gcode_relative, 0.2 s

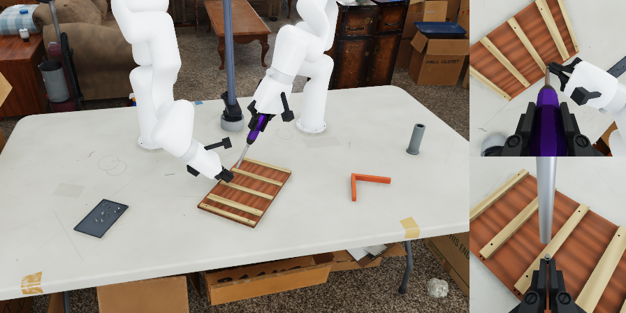R 432 -101 72, 0 72 -70, 100 0 0, 2. L 433 3 257, -1 -38 -93, 36 -87 35, 27. Camera 1471 -265 861, -81 15 -56, 18 98 0

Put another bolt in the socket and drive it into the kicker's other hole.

T1 G91 G1 X0.0 Y0.0 Z0.0 A0.0 B0.0 C0.0 S0.0
T2 G91 G1 X0.1 Y-2.2 Z-4.4 A0.0 B0.0 C0.0 S1.5
